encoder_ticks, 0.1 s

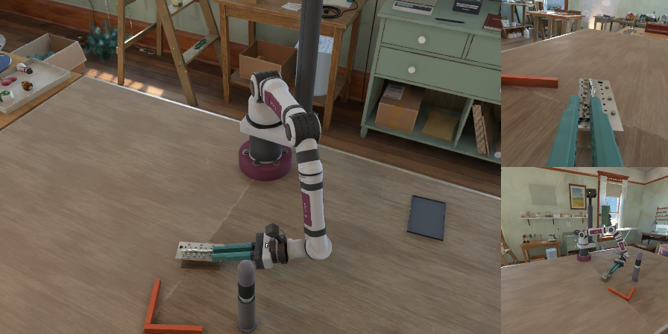R joints -41 72 83 -102 106 -57, 422 70 824, 37 -91 -19, -93 -38 -1, 11. Camera 989 457 1718, -66 -34 -67, -45 89 -1
1580,2872,2989,887,3257,1399,11

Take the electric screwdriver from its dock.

1578,2851,3004,886,3261,1391,11
